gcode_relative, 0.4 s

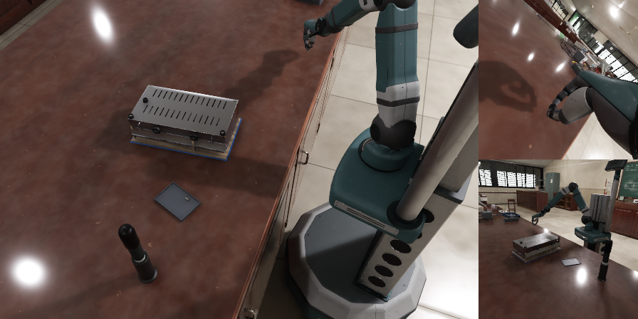R 496 -395 44, 14 -12 -98, 70 -69 18, 5, tips 16 31 124, 16 58 125, 7 44 67. Base. Camera 13 847 944, 34 -53 -78, -84 -53 -1

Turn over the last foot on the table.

G91 G1 X0.7 Y0.9 Z-0.4 A-8.3 B7.7 C11.0 S0.0
